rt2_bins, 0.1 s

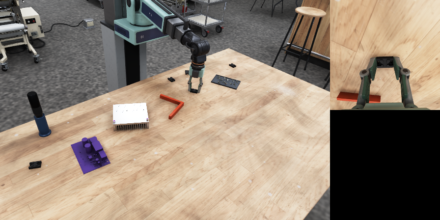R 600 -58 18, 1 -1 -100, 85 53 0, 37. Base. Camera 1335 -912 723, -59 53 -61, 64 77 4

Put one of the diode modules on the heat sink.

0 128 127 134 128 128 128 186 128 128 128
